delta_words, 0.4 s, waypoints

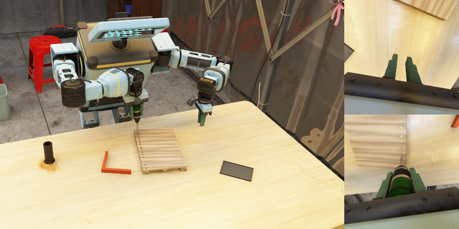R -86 994 1538, 9 99 4, -90 10 -42, 37. L 233 1027 1561, 0 100 0, -30 0 95, 20. Base. Camera 1150, 5 54 84, 100 -9 0

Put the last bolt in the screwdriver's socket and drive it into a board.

R left 29 down 4 near 12 tipaway 6 tipright 12 close 37 L right 0 B500500500
